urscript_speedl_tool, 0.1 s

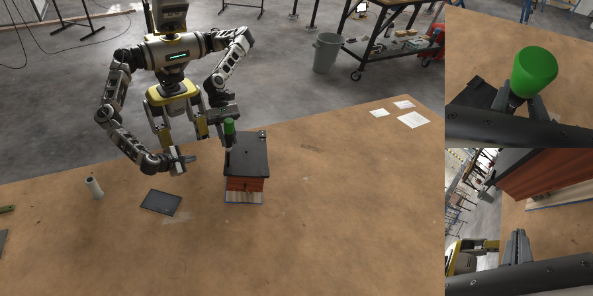R -121 817 759, 64 48 60, 35 52 -78, 2. L 25 629 662, 25 61 -75, -95 0 -32, 29. Base. Camera 960, 0 71 71, 100 0 0

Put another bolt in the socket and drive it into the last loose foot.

speedl(in_tool([0.066, -0.020, 0.041, 0.19, 0.35, -0.59]), a=5) # right
rq_move(247) # right
speedl(in_tool([0.000, 0.000, 0.000, 0.00, 0.00, 0.00]), a=5) # left
rq_move(255) # left
set_base([0.000, 0.000, 0.00])
